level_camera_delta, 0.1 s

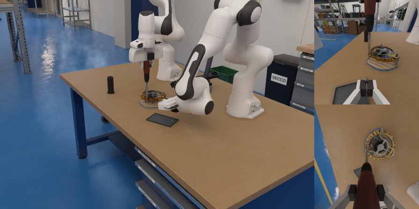R -49 461 1576, 0 100 0, 83 0 56, 35. L 61 610 1446, -68 18 71, 72 1 69, 2. Camera 713, 1 40 92, 100 -2 0

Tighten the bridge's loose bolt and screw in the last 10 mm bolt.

R500502500500500500490 L500500500500500500501
